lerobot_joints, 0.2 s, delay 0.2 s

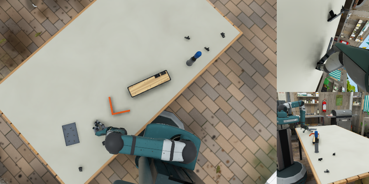R joints -97 72 114 -68 -72, 21 531 15, 49 68 -54, -83 55 -6, 0, tips 15 34 125, 16 52 126, 6 44 66. Torso joints 710. Base. Camera 173 274 1386, 11 3 -99, 28 -96 1
{"j1.pos": -97.2, "j2.pos": 71.8, "j3.pos": 113.9, "j4.pos": -67.7, "j5.pos": -71.9, "grip.pos": 0, "thumb_x.pos": 15.2, "thumb_y.pos": 33.7, "thumb_z.pos": 124.6, "index_x.pos": 16.5, "index_y.pos": 52.0, "index_z.pos": 125.6, "middle_x.pos": 6.1, "middle_y.pos": 44.0, "middle_z.pos": 66.4, "t1.pos": 710.3, "forward.pos": 0.0, "left.pos": 0.0, "turn_left.pos": 0.0}

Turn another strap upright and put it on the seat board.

{"j1.pos": -97.2, "j2.pos": 67.5, "j3.pos": 115.9, "j4.pos": -61.5, "j5.pos": -72.4, "grip.pos": 0, "thumb_x.pos": 16.1, "thumb_y.pos": 41.8, "thumb_z.pos": 122.4, "index_x.pos": 16.9, "index_y.pos": 49.3, "index_z.pos": 123.9, "middle_x.pos": 6.1, "middle_y.pos": 44.0, "middle_z.pos": 66.2, "t1.pos": 710.3, "forward.pos": 0.0, "left.pos": 0.0, "turn_left.pos": 0.0}
